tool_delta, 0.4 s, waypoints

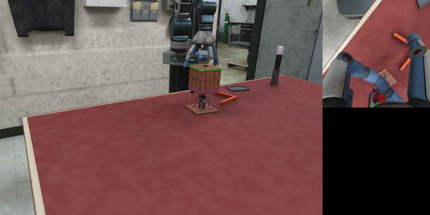R 209 231 1243, -1 100 1, 48 2 -88, 0, tips 0 -7 126, 97 0 156, 0 7 127, -98 0 155. Base. Camera 1169, 1 36 93, 100 -2 0

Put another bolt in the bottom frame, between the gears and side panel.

R420596476498500508500t500502499i500500500m500498498r501500501 B500500500
